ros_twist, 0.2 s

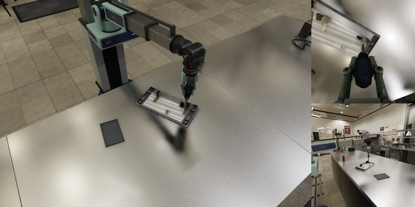R 836 52 927, 0 2 -100, 55 83 1, 30. Base. Camera 1359 -471 1647, -56 36 -74, 55 84 -1

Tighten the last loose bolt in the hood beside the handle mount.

twist: {linear: {x: 0.001, y: 0.001, z: -0.012}, angular: {x: 0.00, y: 0.00, z: 0.00}}
gripper: {position: 0.000}
cmd_vel: {linear: {x: 0.000, y: 0.000}, angular: {z: 0.00}}
